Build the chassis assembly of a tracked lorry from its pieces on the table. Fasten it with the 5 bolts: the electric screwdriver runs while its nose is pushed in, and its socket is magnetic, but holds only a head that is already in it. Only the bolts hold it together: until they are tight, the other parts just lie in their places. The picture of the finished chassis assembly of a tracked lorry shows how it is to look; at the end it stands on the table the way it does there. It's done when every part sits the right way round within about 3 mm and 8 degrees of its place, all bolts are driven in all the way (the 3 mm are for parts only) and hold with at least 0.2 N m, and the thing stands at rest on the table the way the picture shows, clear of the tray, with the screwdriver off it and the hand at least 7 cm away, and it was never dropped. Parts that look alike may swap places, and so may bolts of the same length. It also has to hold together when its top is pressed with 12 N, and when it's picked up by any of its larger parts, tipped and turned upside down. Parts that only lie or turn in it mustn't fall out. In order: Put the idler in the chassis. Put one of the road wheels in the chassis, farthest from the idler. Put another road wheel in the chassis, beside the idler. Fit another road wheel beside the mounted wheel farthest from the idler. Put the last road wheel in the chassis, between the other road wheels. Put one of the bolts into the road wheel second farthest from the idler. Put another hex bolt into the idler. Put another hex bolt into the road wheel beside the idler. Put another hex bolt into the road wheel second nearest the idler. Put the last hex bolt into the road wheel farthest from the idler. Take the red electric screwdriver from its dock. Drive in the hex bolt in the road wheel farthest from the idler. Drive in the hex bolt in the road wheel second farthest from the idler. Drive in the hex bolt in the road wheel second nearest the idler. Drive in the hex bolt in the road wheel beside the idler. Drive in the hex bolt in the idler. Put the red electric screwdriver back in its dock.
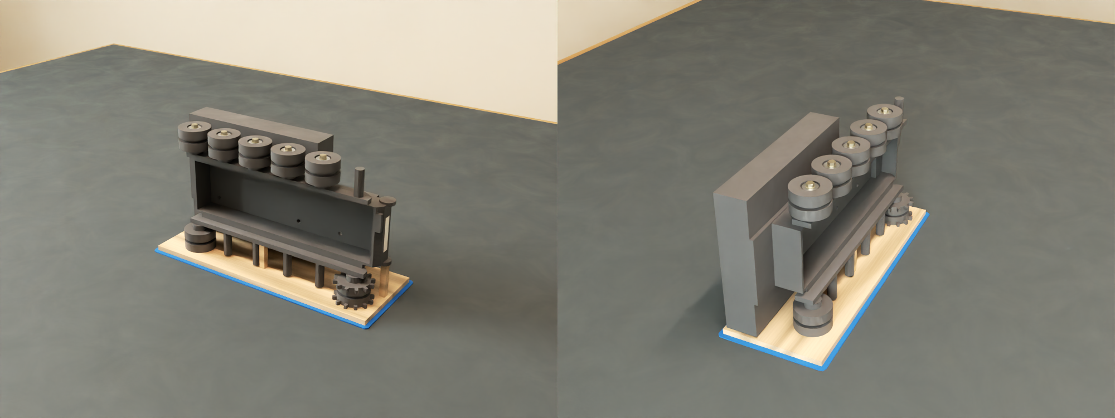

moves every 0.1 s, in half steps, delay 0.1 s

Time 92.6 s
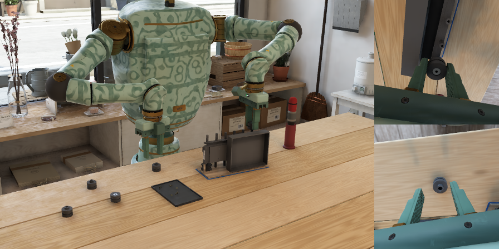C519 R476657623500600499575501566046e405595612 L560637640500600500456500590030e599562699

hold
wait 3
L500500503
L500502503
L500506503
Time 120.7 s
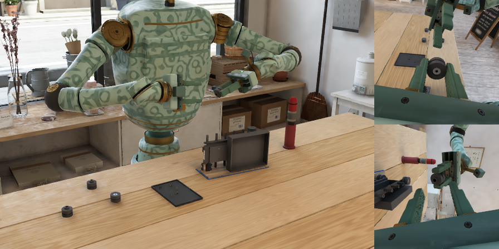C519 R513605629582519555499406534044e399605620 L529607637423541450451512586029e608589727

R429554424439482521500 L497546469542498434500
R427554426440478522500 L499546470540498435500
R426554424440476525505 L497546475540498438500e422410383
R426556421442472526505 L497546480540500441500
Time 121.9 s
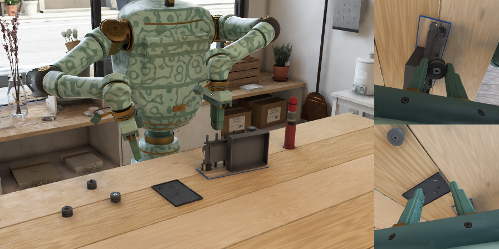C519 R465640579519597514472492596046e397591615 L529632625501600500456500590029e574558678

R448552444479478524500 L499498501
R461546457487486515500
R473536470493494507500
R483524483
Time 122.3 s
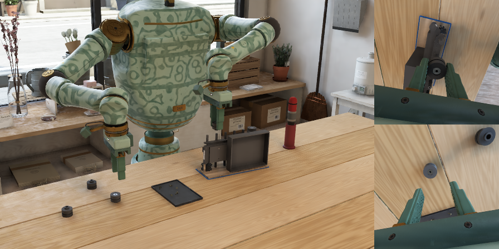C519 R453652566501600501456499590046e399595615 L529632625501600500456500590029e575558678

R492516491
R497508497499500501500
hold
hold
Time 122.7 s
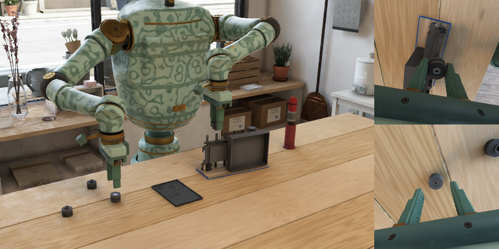C519 R451655564500600500456500590046e400596615 L529632625501600500456500590029e575558678

hold
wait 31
L501504501
L501508501
L500510503
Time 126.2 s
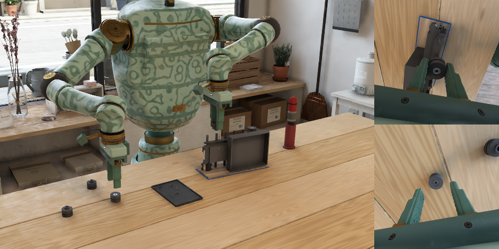C519 R451655564500600500456500590046e400596615 L529632625501600500456500590029e575558678

L499510501
L499510501
L501508501
L501508501
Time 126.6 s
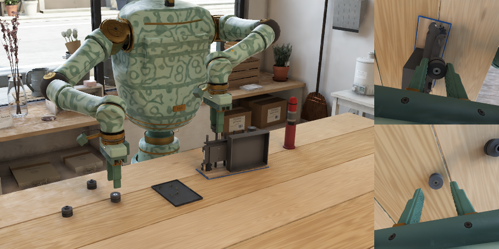C519 R451655564500600500456500590046e400596615 L529634625501600500456500590029e575559678

L501510501
L499510501
L499508501
L499508501
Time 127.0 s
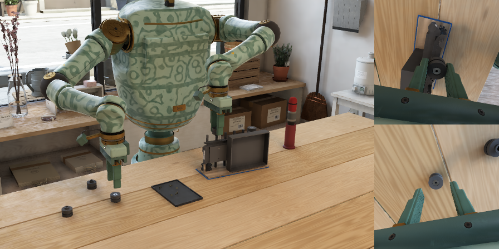C519 R452655564500600500456500590046e400596615 L529637625501600500456500590029e575561677

L499508501
L499508501
L499508501
L499508501
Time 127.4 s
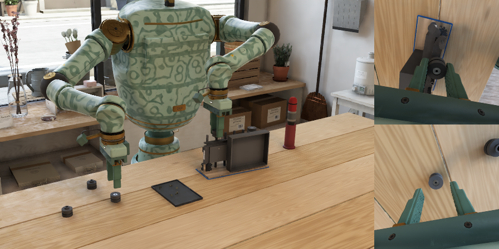C519 R452655564500600500456500590046e400596615 L529639625501600500456500590029e574562677

L500508500
L500508500
L500508500
L500506500500500500500
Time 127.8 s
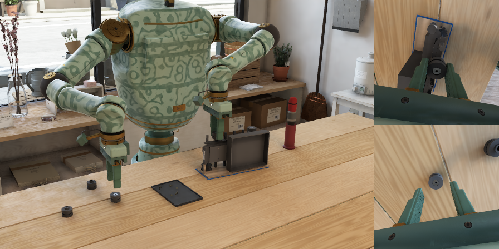C519 R451655564500600500456500590046e400596615 L529641625501600500456500590029e574564677

hold
hold
R500500500
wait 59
L500504500500500500515
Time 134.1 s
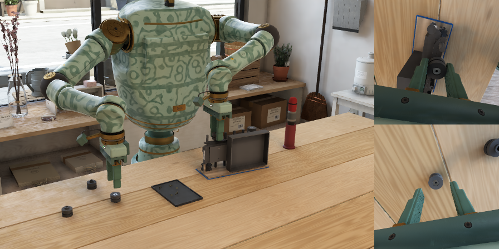C519 R451655564500600500456500590046e400596615 L529641625501600500456500590029e574564677

L500504500500500500508
hold
hold
hold
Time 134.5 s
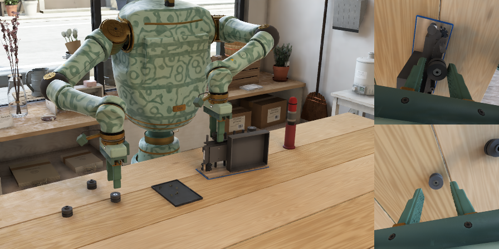C519 R451655564500600500456500590046e400596615 L529642625501600500456500590037e574564677

R500504500 L500496500
R501510499 L501490501
R501522499 L501482501
R500534500 L500474503
R500540500 L500470503
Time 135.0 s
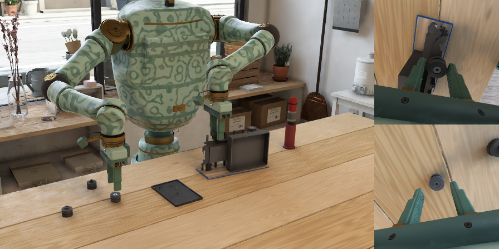C519 R452658564500600500456500590046e401597615 L529640625501600500456500590037e574563677

R501540501 L500468500
R501534501 L500474500
R500522500 L500482503
R501512501 L500490503
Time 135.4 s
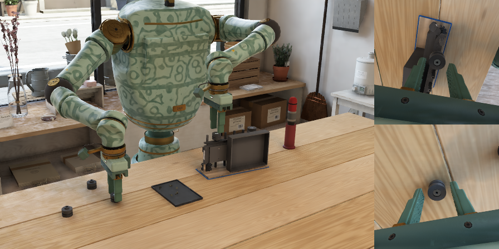C519 R452667564500600500456500590046e403602616 L529633625501600500456500590037e575559678

hold
hold
R499498501500500500460
R499498501500500500460
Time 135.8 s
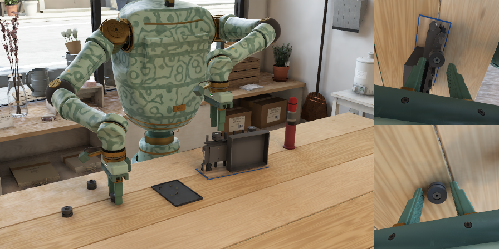C519 R452668564500600500456500590046e403602616 L529632625501600500456500590037e575558678

R500498500500500500471
hold
hold
hold
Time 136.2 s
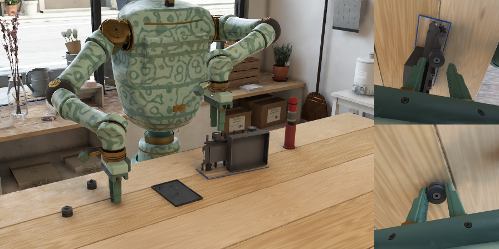C519 R452668564500600500456500590029e403602616 L529633625501600500456500590037e575559678

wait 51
R500494500 L506496506499500501500
R501484501 L514494511497500503500
R508468509 L529488522496500507500
R517452514 L545484532493500513500
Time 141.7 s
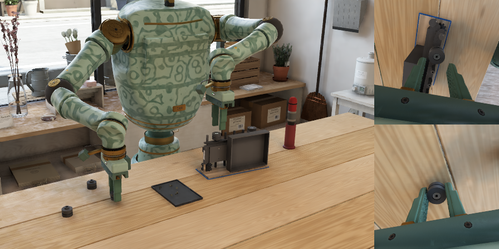C519 R452666564500600500456500590029e403601616 L531632627499600499456500590037e577558679

R534442523 L559478540489500517500
R551436534 L572474547487500521509
R565440549 L576472552487500521500e588506604
R576448557 L574472553486500522500
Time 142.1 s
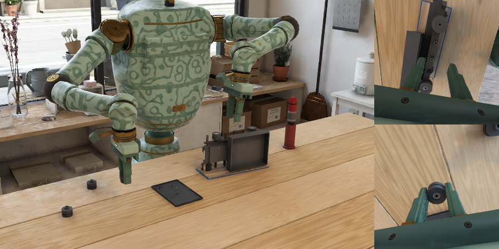C519 R463652571500600499456501590029e403597613 L547626637484598489456503590046e599559700

R581456560 L574470553486500522500
R587462560 L576468555486500522500
R590464560 L576468555487502524500
R587464560e564502479 L577470556487502524500
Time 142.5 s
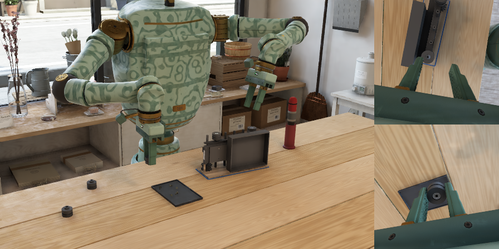C519 R481643584500600500456500590029e414596609 L564619649467592478456505589046e612563727

R586464565 L576470555486500522500
R587466569 L577470553486500522500
R588468567 L576468552487500521500
R590472563 L570470552490500518500
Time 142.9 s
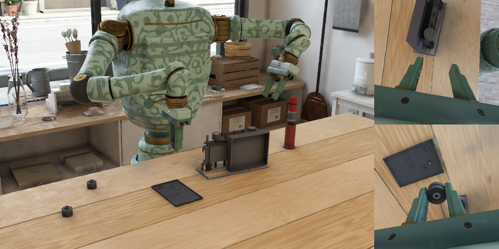C519 R498636597500600500456500590029e425595606 L578613659454583470455507589046e614566745

R588474562 L560474544493500513500
R587476563e589490502 L551480534496500507500
R588480565 L534486523499500504500
R591484565 L520494514
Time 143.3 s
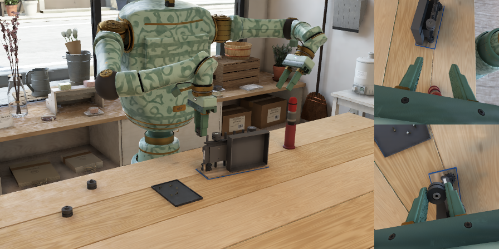C519 R520631612499600500456500590029e450590605 L592608669447577465454508588046e613567760

R590486563 L508498506
R588488565e592492531 L501498501
R586494565 L499498501
R581502563
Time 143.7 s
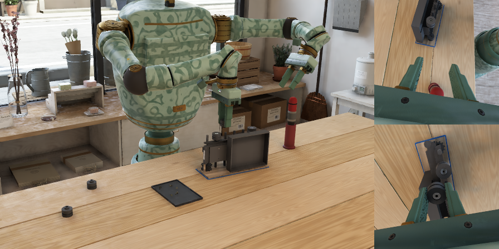C519 R537629625499600500456500590029e466588609 L593608669447577465454508588046e613567760

R570508554
R555514542e551514540
R534516526 Le500492500
R517514514
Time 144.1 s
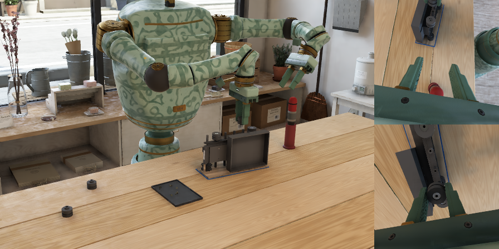C519 R552631636499600500456500590029e483589620 L593608670447577466454508589046e613566760

R508508506
hold
hold
hold
R497498500
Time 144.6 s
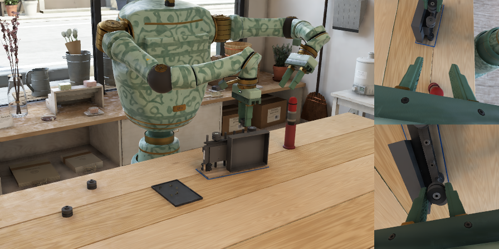C519 R553633636500600500456500590029e484590621 L593608669447577466454508588046e613566760

hold
hold
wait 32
R499502501
R497506500
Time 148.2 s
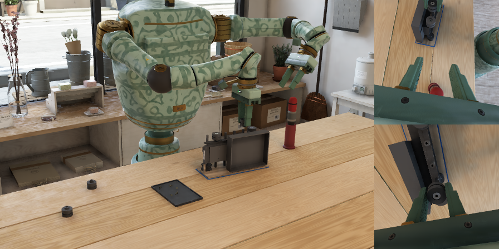C519 R553633636500600500456500590029e483590621 L593608669447577466454508588046e613566760

R496510499
R494510500
R496508501
R497508500
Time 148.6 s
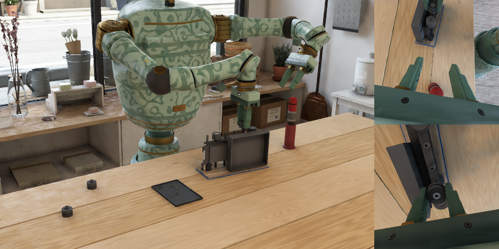C519 R552635636500600500456500590029e483591621 L593608669447577466454508588046e613566760

R499508501
R499508501
R499510501
R497510500
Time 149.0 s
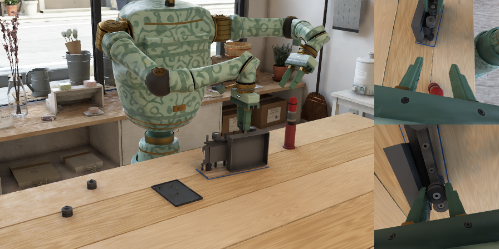C519 R552637636500600500456500590029e482593621 L593608670447577466454508588046e613566760

R497510500
R497508500
R497508500
R497510500
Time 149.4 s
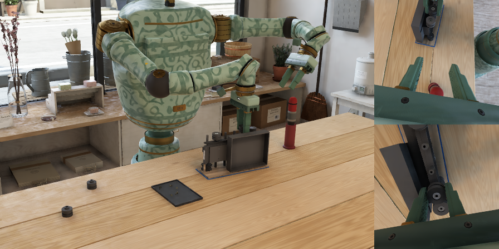C519 R552639636500600500456500590029e482594621 L593608670447577465454508588046e613566760

R499510501
R497510500
R497510500
R496510501
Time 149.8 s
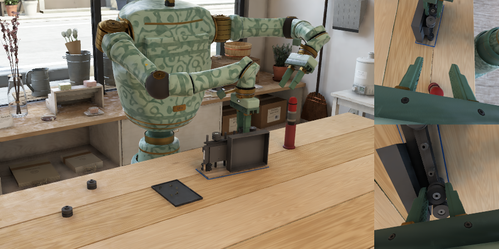C519 R552641636500600500456500590029e482595622 L593608670447577466454508588046e613566760

R496510501
R499498501500500500500
hold
hold
R497500500
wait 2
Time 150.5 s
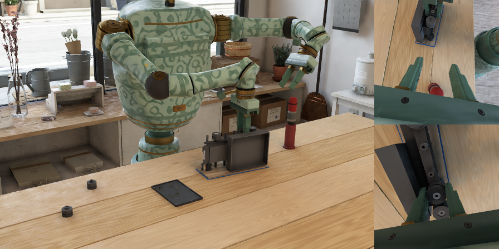C519 R552641636501600500456500590029e482595622 L593608670447577466454508588046e613566760

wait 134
R497498500500500500514
R497500500500500500508
hold
hold
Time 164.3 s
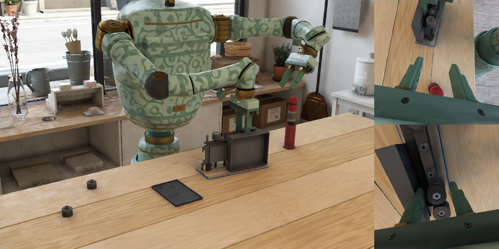C519 R552641636500600500456500590038e481595622 L593608669447577466454508588046e613566760

hold
R499494501
R499490501
R500484503
R501474501
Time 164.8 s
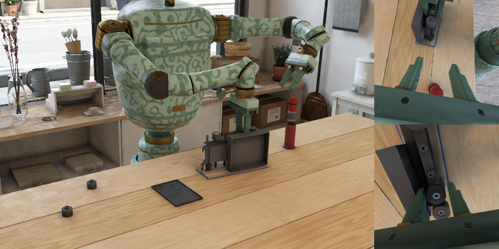C519 R552640636500600500456500590037e482594621 L593608669447577466454508588046e613566760

R496466499
R489460494500502500500
R469462488500508500500
R449464480500516500500
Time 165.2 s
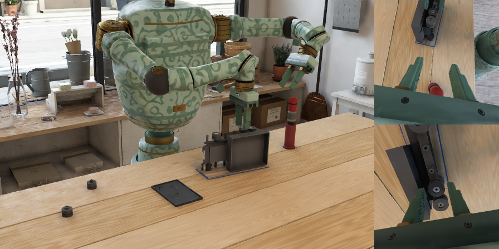C519 R551634636501600500456500590037e481590619 L593608670447577465454508588046e613566760

R428474472500522500500
R413486465501528501509e420488453
R403498461501532501500
R399504459500534503500
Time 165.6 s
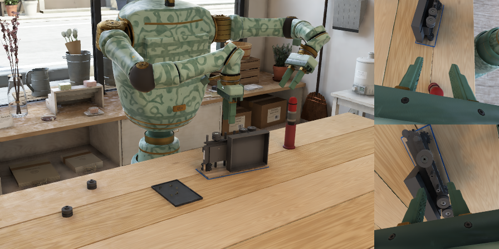C519 R537628630501600499471501596042e468586609 L593608670447577465454508588046e613566760

R397508458500534503500e398498471
R397512455501534501500
R396516457501536501500
R396518459501534501500
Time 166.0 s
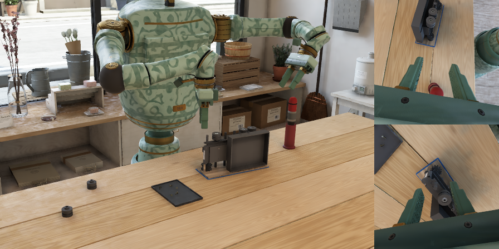C519 R512630620501600499499501600046e439585602 L593608670447577465454508588046e613566760

R397520461501534501500e390504505
R399524459501534501500
R399524459500534503500
R400522461499534501500
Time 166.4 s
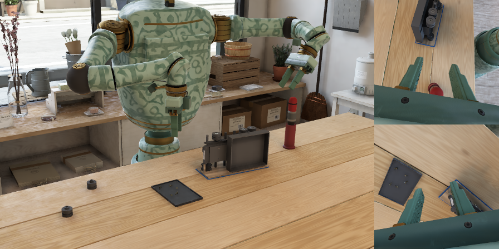C519 R493634612501600500522500598046e421586603 L593608670447577466454508588046e613566760

R401524462500534500500
R403526461501534501500
R401526459500534503500
R400526458499534501500
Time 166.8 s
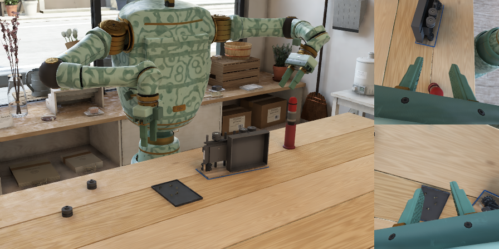C519 R471640603500600500546500589046e399583611 L593608670447577465454508588046e613566760

R400528461500534500500
R403532464500532500500
R404536462500526500500
R408536461500520500500
